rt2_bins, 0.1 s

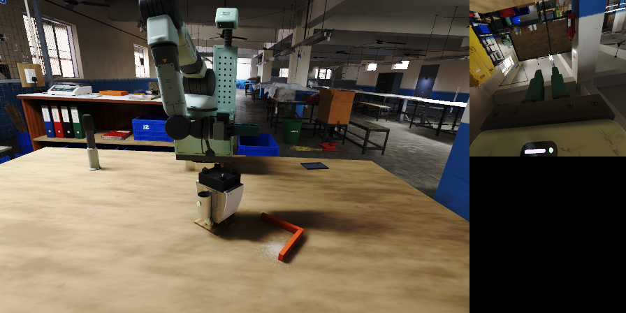R 373 188 262, -7 100 -1, -100 -7 -1, 19. Camera 1076 125 413, -95 1 -32, 0 100 4

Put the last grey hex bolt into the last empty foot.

0 119 144 127 118 127 135 214
